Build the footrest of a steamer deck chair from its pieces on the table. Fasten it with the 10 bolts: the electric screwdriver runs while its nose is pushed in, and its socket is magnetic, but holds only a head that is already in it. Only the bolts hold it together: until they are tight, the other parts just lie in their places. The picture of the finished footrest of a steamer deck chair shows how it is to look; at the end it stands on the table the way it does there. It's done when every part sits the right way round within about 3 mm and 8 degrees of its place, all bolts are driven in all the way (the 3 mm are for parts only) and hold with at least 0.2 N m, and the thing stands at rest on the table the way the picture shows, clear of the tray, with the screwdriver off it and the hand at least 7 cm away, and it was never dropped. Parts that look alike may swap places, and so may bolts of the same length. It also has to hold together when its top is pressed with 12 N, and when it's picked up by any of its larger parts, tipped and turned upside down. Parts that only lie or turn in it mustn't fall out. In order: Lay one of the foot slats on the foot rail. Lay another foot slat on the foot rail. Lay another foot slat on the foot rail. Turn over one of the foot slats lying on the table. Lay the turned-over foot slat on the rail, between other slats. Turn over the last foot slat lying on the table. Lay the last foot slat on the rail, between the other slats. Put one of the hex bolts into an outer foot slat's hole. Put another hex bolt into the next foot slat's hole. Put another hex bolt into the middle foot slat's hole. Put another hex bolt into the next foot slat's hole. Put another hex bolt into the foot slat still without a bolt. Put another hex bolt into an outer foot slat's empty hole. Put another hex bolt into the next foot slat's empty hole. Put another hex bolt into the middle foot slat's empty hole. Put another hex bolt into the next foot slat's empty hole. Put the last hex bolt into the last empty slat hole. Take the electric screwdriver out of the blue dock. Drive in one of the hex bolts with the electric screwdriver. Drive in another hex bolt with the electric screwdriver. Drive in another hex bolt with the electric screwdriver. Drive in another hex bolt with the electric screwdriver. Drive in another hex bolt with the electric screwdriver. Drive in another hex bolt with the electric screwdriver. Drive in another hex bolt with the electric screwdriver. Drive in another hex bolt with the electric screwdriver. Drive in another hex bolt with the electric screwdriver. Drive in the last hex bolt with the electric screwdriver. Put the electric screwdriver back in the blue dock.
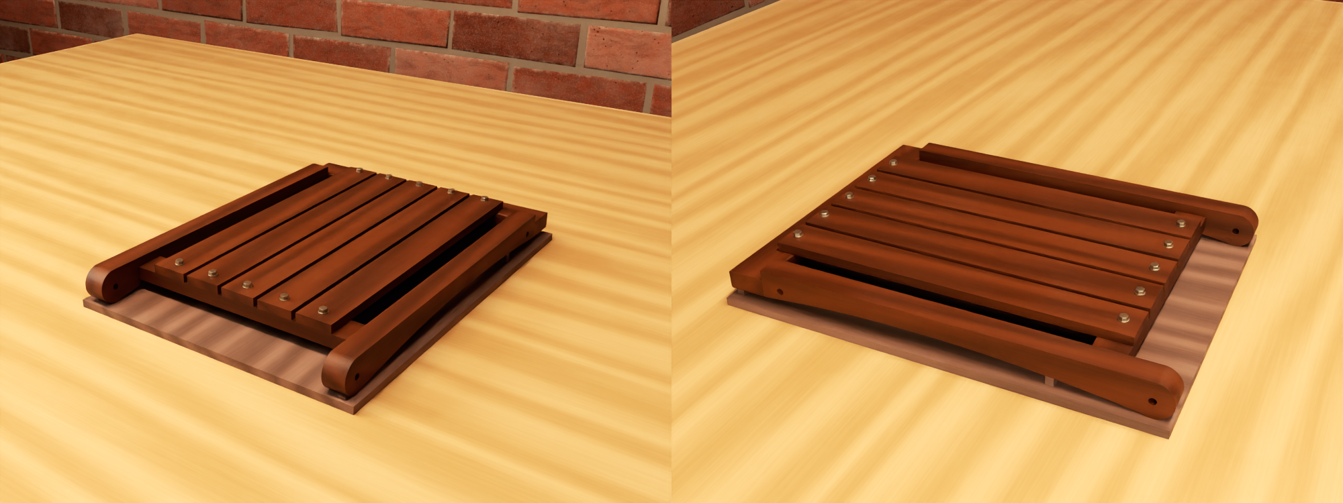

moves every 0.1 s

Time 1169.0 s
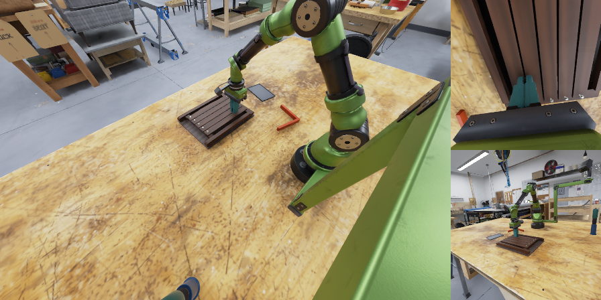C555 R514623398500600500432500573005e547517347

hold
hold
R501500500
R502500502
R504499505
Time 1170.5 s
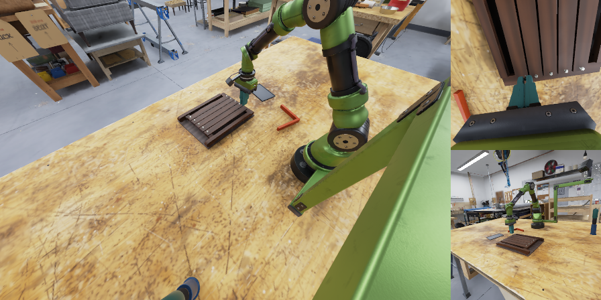C555 R527618407501600500431501573005e553515350

R509504498
R505503499
R502502500500500499500
hold
hold
hold
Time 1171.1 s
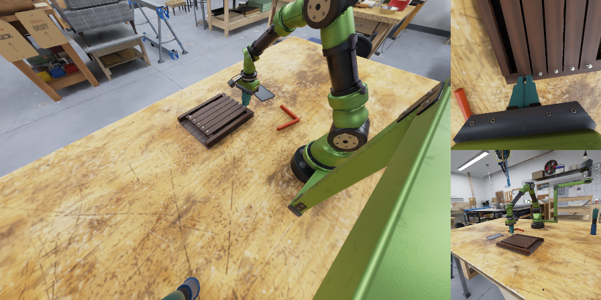C555 R529619406502600499432502573005e553515351

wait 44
R500500499
R499501499
R499502499
hold
R500501499
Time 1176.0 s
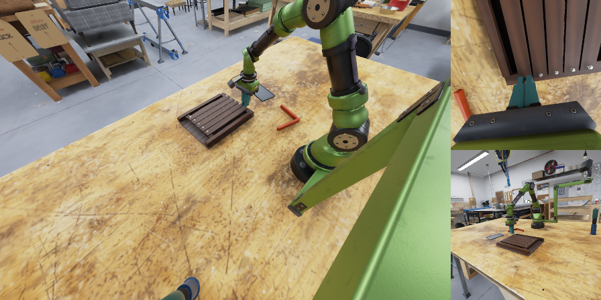C555 R528620406502600499432502573005e553515351

hold
R499500500
R499500501
R500501501
hold
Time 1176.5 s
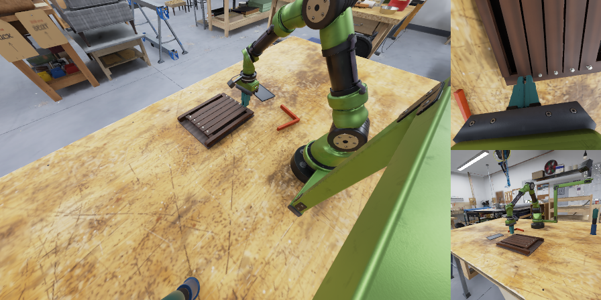C555 R528620406502600499432502573005e553515351

hold
R501501500
R501502500
R501504500
R501505500
R500500500500500500500
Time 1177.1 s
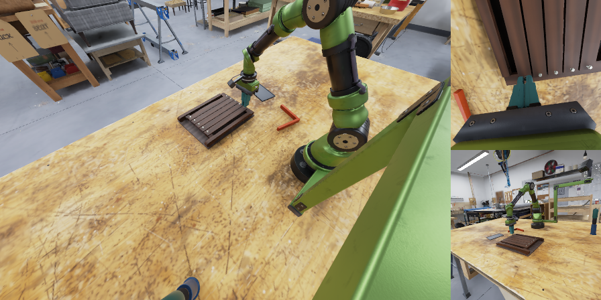C555 R528620406501600499432502573005e553515351

hold
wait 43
R501500500
R501498500
hold
hold
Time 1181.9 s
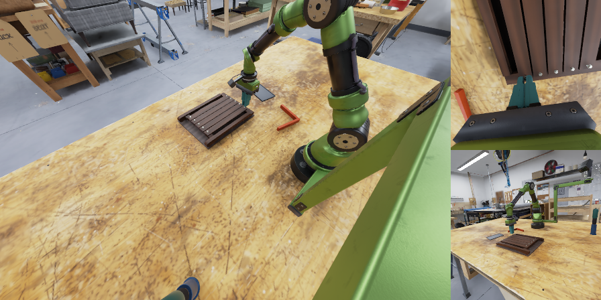C555 R528619406501600499432502573005e553515351

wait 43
R500501500
hold
R500502500
hold
R499501500
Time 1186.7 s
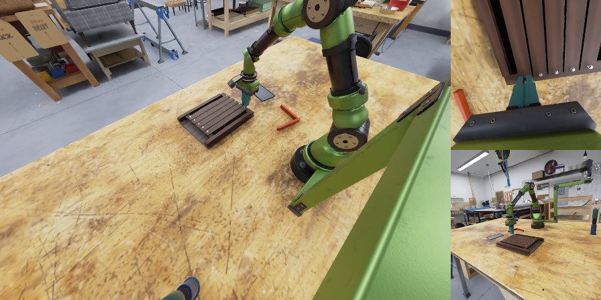C555 R528620406502600499432502573005e553515351

hold
hold
R500500501
R501500501
R501500500
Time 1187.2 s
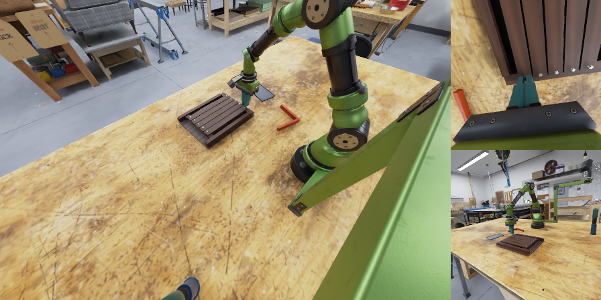C555 R528620406501600499432502573005e553515351

R501501499
R500502499
R499503500
R499504500
R499504500
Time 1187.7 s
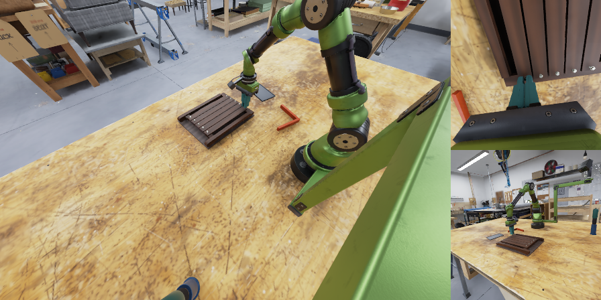C555 R528621406502600499432502573005e552515351

hold
hold
hold
hold
hold
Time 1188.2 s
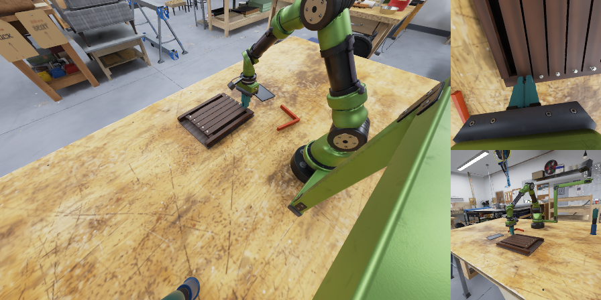C555 R528622406502600499432502573005e552516351

hold
R500500500
hold
hold
hold
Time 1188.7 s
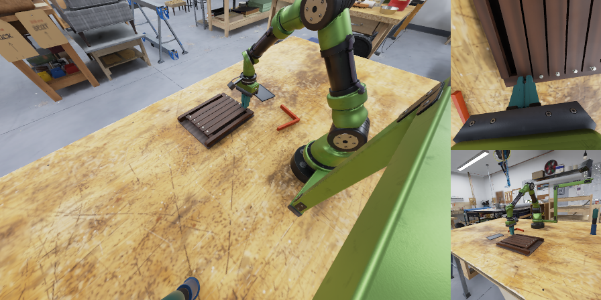C555 R528622406502600499432502573005e552516351

hold
hold
hold
hold
hold
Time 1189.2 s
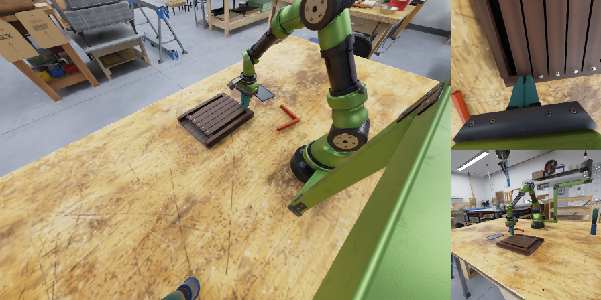C555 R528622406502600499432502573005e552516351

hold
hold
hold
hold
hold
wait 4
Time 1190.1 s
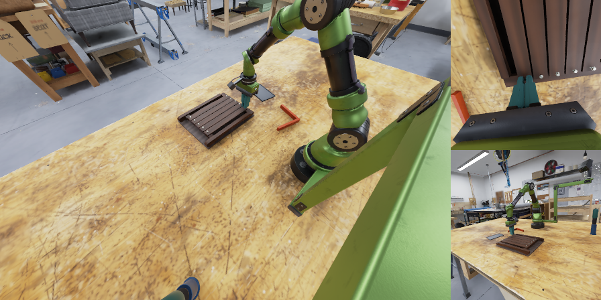C555 R528622406502600499432502573005e552516351

hold
hold
hold
hold
hold
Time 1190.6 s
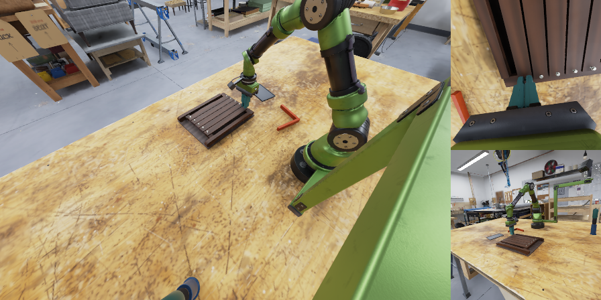C555 R528622406502600499432502573005e552516351

hold
hold
hold
hold
hold
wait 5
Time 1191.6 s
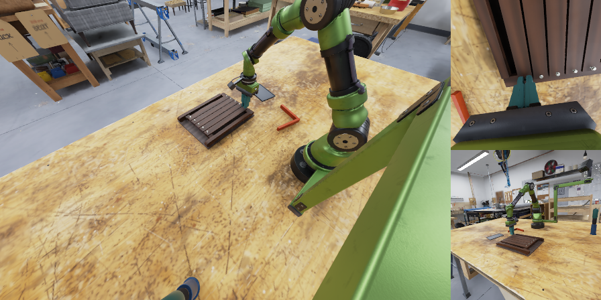C555 R528622406502600499432502573005e552516351

hold
hold
hold
hold
hold
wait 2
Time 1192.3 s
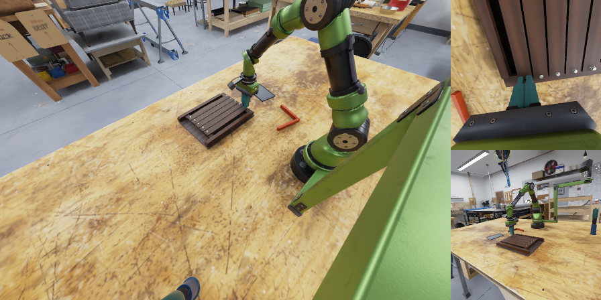C555 R528622406502600499432502573005e552516351

hold
hold
hold
hold
hold
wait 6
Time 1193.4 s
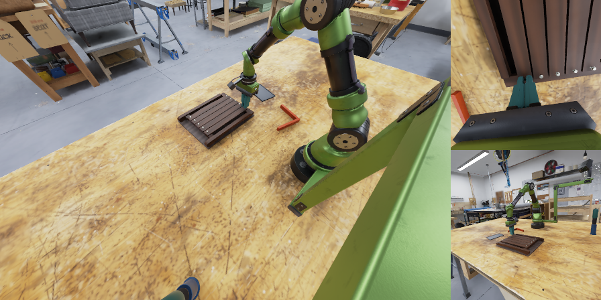C555 R528622406502600499432502573005e552516351

hold
hold
hold
hold
hold
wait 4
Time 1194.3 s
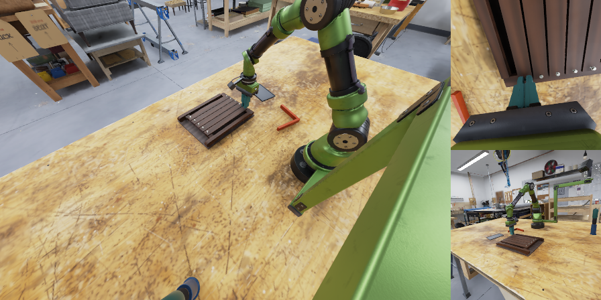C555 R528622406502600499432502573005e552516351

hold
hold
hold
hold
hold
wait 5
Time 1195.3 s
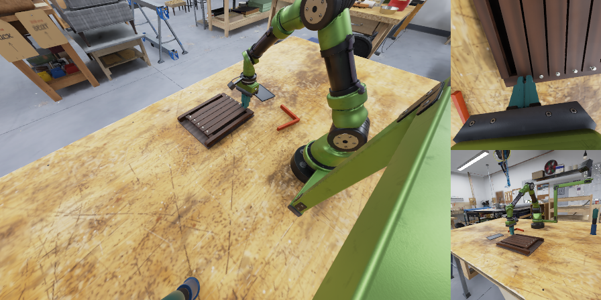C555 R528622406502600499432502573005e552516351

hold
hold
hold
hold
hold
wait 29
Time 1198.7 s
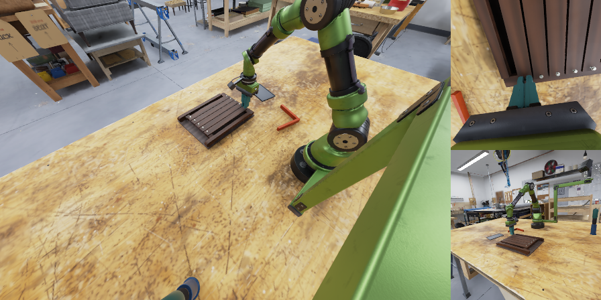C555 R528622406502600499432502573005e552516351

hold
hold
hold
hold
hold
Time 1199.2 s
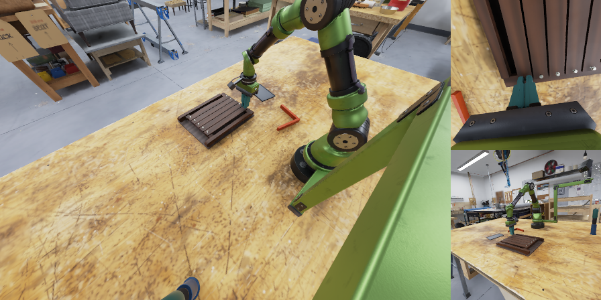C555 R528622406502600499432502573005e552516351

hold
hold
hold
hold
hold
hold
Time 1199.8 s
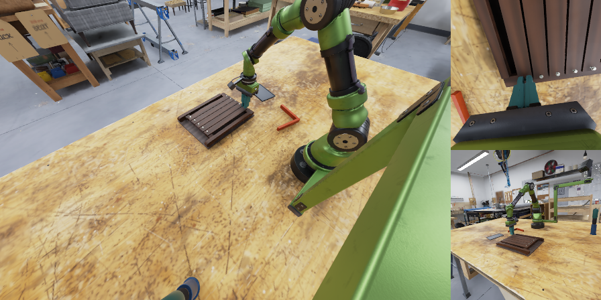C555 R528622406502600499432502573005e552516351

hold
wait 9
R500500500500500500514
R500500500500500500507
hold
hold
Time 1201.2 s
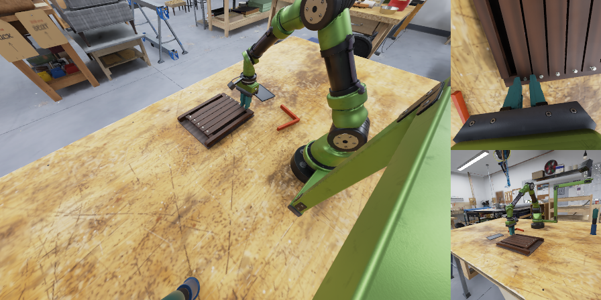C555 R528622406502600499432502573019e552516351

hold
hold
R500498500
R500490499
R499480497500500501540
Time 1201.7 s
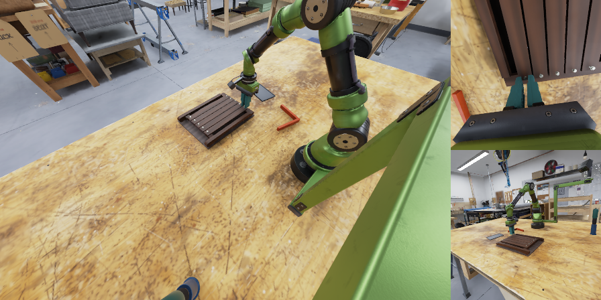C555 R528621406502600499432502573012e553515351

R496472487498499502540
R493470476497497502540
R489475463496496503540
R487481454495495504540
R485485449495495505530
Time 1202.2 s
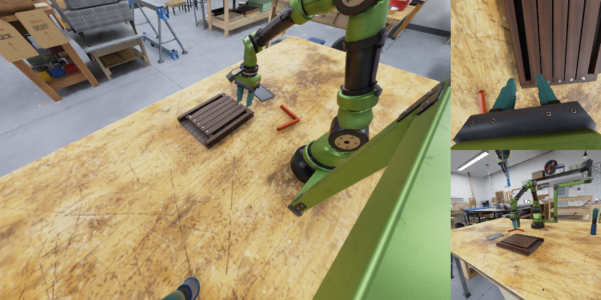C555 R524607391496600494428501569051e562507341

R484486448494495505500
R484487448494494505500
R484487448493494505500
R485487447493494505500
R485486446493494505500
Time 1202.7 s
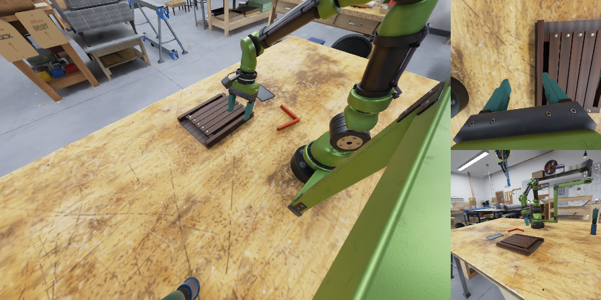C555 R515600363488598483421501561066e573502331

R484486447492493505500
R483486448492493505500
R483486447492493505500
R484485446491493505500
R485486446491493505500
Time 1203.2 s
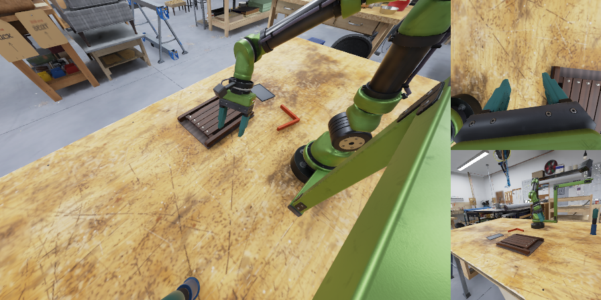C555 R506592335482593468414501550066e578501326

R485486447491493505500
R485486447491493504500
R485485448491493504500
R485485448491493504500
R485486447491493504500
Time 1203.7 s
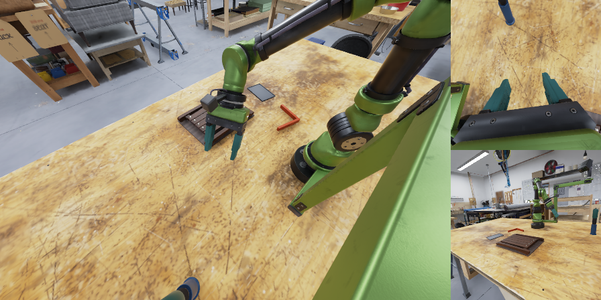C555 R498585307481585451408501538066e578501324

R485485447491494504500
R485484448492494503500
R485484448492494503500
R486486448492494503500
R486487447492494503500
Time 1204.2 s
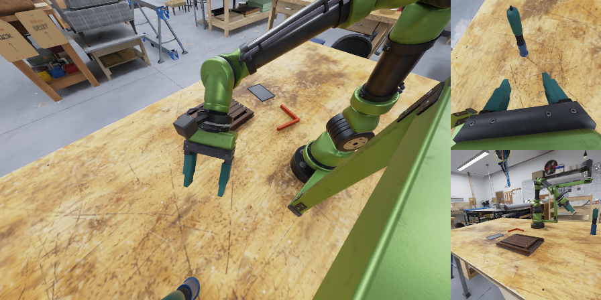C555 R490577279483576437404501527066e571502322

R485489446492495502500
R486491446493495502500
R487494448493495502500
R488499453494496502500
R489505459495497501500e475511494
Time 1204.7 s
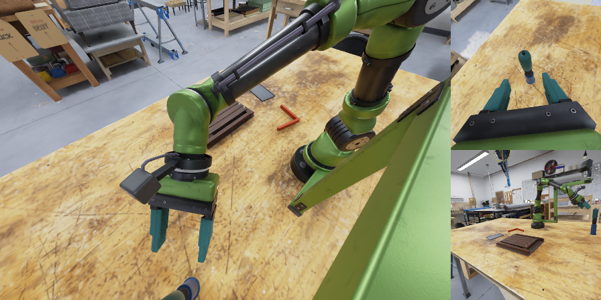C555 R483573251487567427402500518066e559506317

R492511467
R495514477498500501500e483509498
R498513484499500501500
R498510491
R499505495
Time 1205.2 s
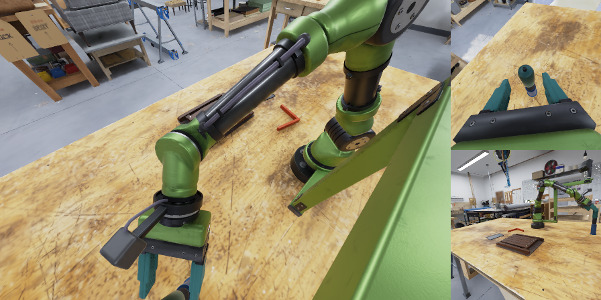C555 R480578239488564424401500516066e550511316

hold
hold
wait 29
R500501499
R499503496
R498506492e492505500
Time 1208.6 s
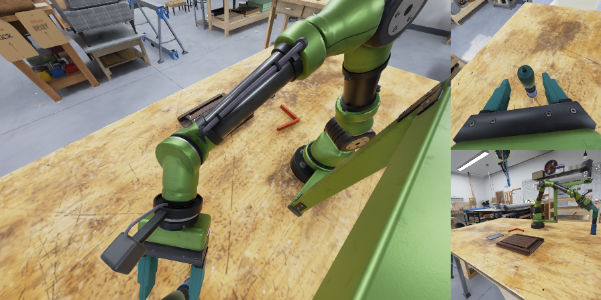C555 R480580238488564424401500516066e550511315

R498511488
R498514484
R498515481e485511497
R498515481
R497513486
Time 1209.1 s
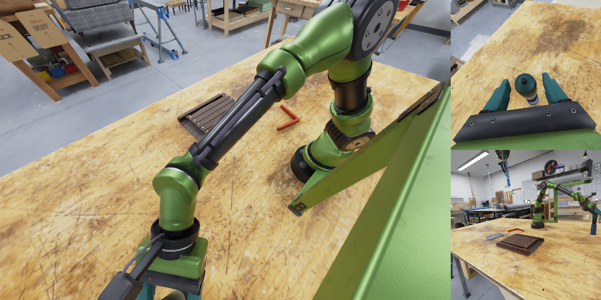C555 R479587229488564425401500516066e543516314

R498509488
R498507492e492507500
R499505494500500500460
R499503498500500500460
R500501499500500500460
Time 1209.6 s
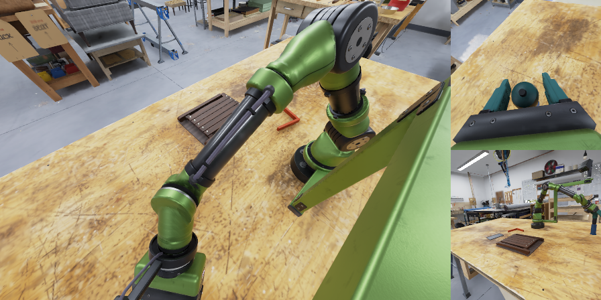C555 R478590225488564424401500516066e539519312

hold
R500500500500500500460
R500500500500500500460
R500500500500500500490
R500500500500500500490
R500500500500500500490
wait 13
R500498500
R500490500
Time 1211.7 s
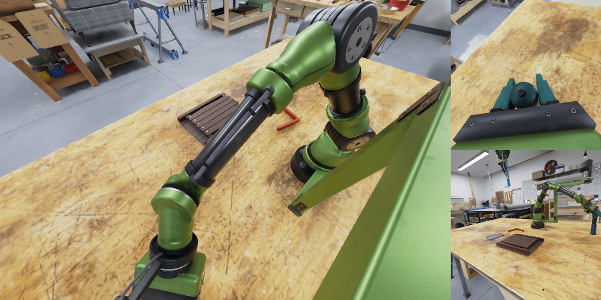C555 R478590225488564424401500516042e539519312

R500479499e506495504
R501465499
R501456501
R501450506
R501454516
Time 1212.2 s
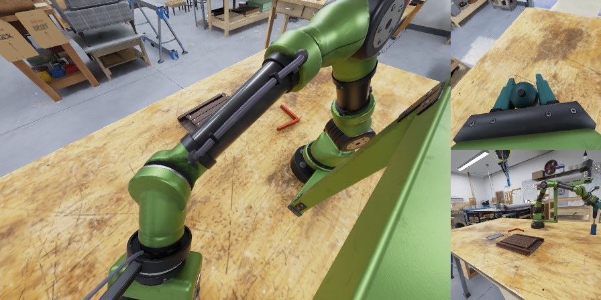C555 R478572226488564425401500516042e546514313

R503470533500501500500
R505488548500503500500
R504498555500507500500
R502500556500509500500
R499500557500511500500
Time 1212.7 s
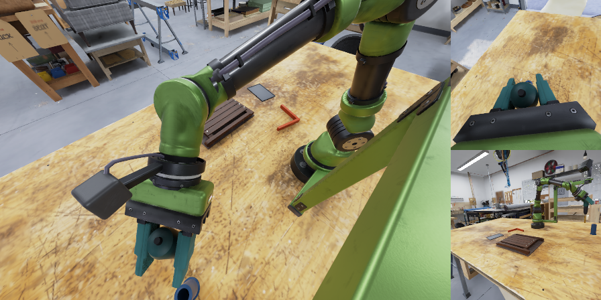C555 R480564247482564425403500523042e560505322

R497500559500512500500
R496500559500513500500
R496501559500514499500
R496502559500514499500
R496502559500515500500
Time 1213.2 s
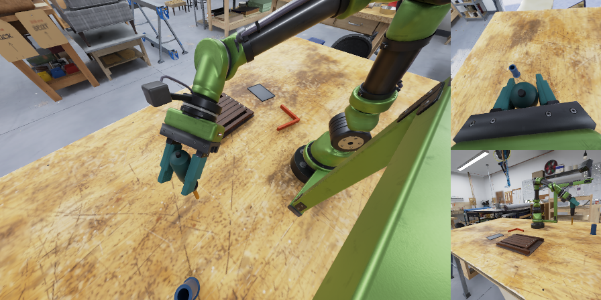C555 R479564278466564431411501545042e573502325

R496502559501515500500
R497503558501515500500
R495502557500515500500
R494501557500516499500
R495500559500515499500
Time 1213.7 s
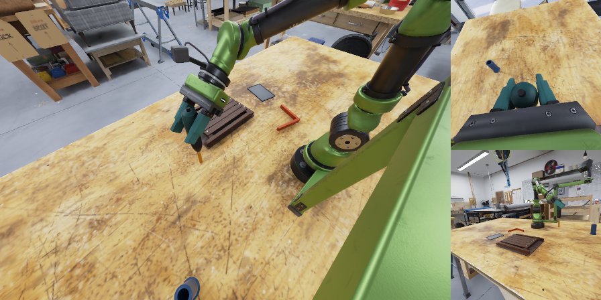C555 R477566312447564445429501570042e578501327

R497501560500515500500
R497501559500514500500
R497500557500513500500
R497501557500513500500
R498504555501512500500
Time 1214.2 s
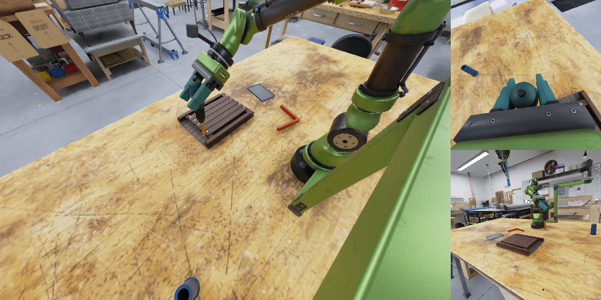C555 R475566340435564458447501585042e577501331

R498511548501510499500
R499518539500508500500
R500524525500505500500
R501526512500503500500
R500522504
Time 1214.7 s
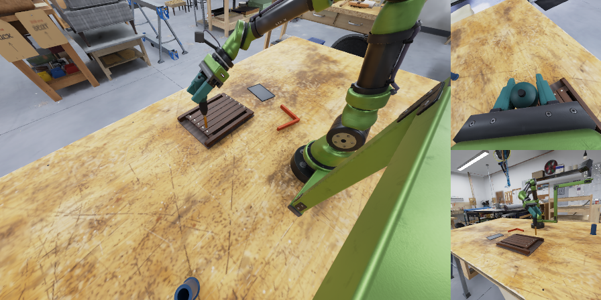C555 R475576360430564468460501592042e571503338

R500515500
R501507499
hold
hold
hold
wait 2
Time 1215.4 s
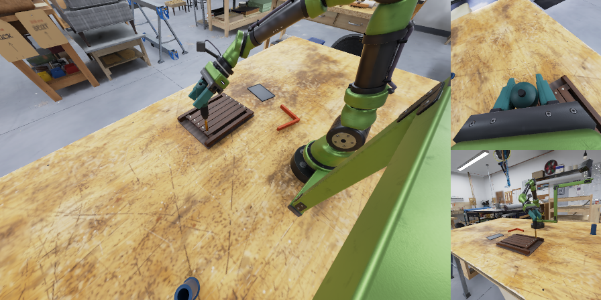C555 R475581360430564469460501592042e570504339

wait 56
R500501501
R500502502
R500503501
R500503500
R501504500
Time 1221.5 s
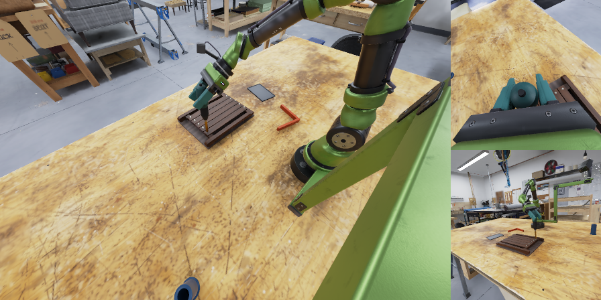C555 R475582361430564469460501592042e569504340

R501504500
R500504500
R500506500
hold
hold
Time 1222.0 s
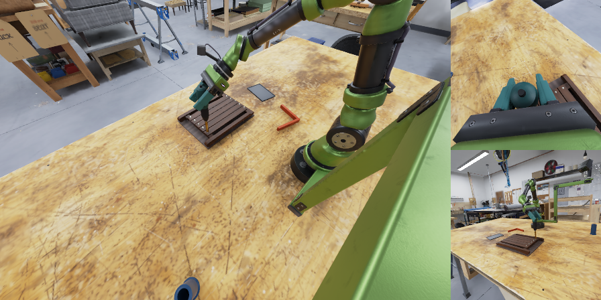C555 R475583361430564469460501592042e569505340

hold
hold
hold
hold
hold
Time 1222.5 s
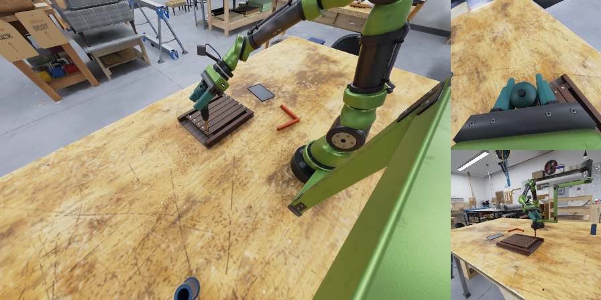C555 R475583361430564469460501592041e569505340

hold
hold
R500504499
hold
hold
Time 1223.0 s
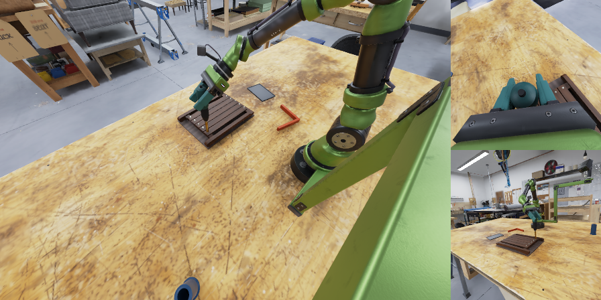C555 R475583361430564469460501592041e568505340

hold
hold
R501504500
hold
hold
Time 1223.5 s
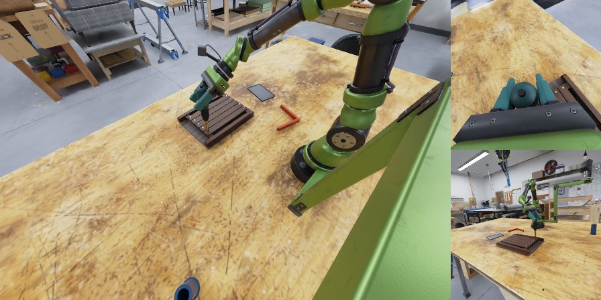C555 R475584361430564469460501592041e569505340

hold
hold
hold
R500504499
hold
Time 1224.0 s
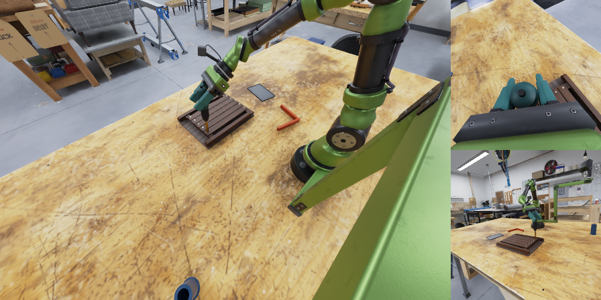C555 R475584361430564469460501592041e568505340

R501504499
hold
hold
R500504500
hold
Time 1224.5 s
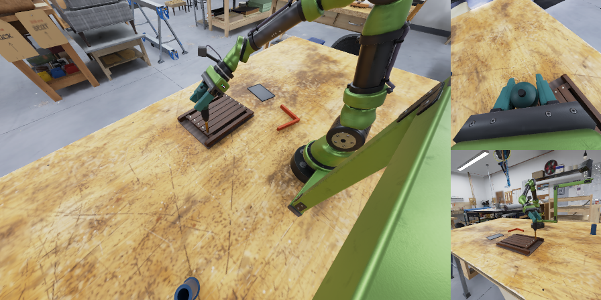C555 R475584361430564469460501592041e568505340

hold
R501504499
hold
hold
hold
